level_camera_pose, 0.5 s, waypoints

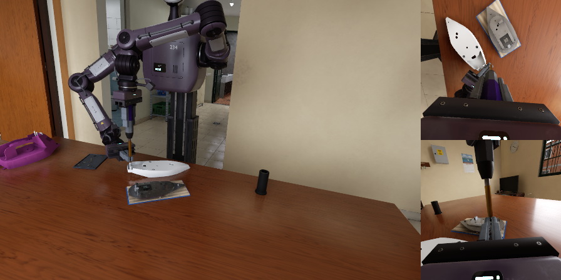R -291 397 861, 63 1 -78, -78 -1 -63, 3. L -285 248 853, 0 100 0, -28 0 -96, 29. Base. Camera 493, 3 32 95, 100 -8 0
R427599465563501422422499437003 L429562463500600500472500404029 B500500500

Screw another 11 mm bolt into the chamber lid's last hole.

R427599465563500422422499437017 L429563463500600500472500404000
